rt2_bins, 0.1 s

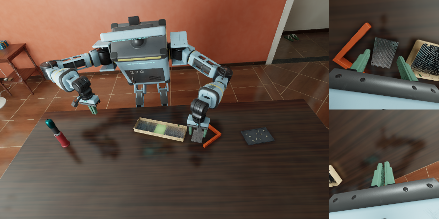R 430 -287 121, -1 0 -100, -30 -95 0, 5. L 564 318 35, 0 0 -100, -30 -95 0, 68. Base. Camera 1236 200 887, -72 -6 -69, 0 100 -8

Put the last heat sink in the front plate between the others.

0 128 128 128 128 128 128 238 127 128 126 128 128 128 97 128 128 128
